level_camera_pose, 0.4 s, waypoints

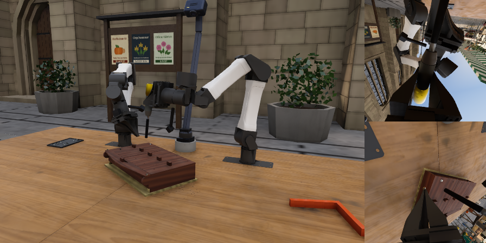R -193 270 1097, 37 88 -30, 84 -45 -31, 2. L -137 130 1059, -79 -6 61, -61 -8 -79, 29. Camera 368, 0 19 98, 100 -1 0
R452567524537588470584455469002 L466533515421494561439492421029

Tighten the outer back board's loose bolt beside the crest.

R452567524537588470584455469001 L468528516422491562439489422024
